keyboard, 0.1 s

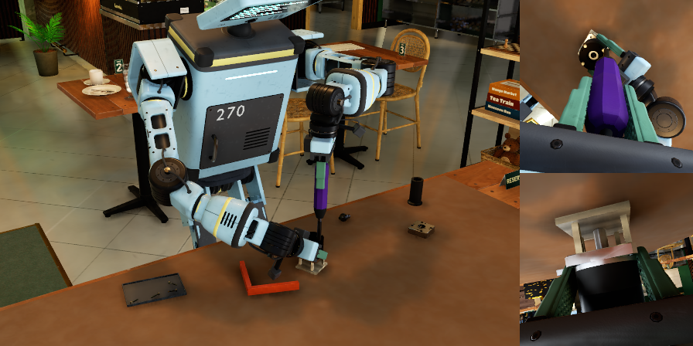R 134 823 1341, 47 57 67, -82 0 57, 60. L 150 604 1317, -1 100 -2, -24 -2 -97, 32. Camera 870, 0 40 91, 100 1 0

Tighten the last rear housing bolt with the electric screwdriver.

R> x6 L> x6
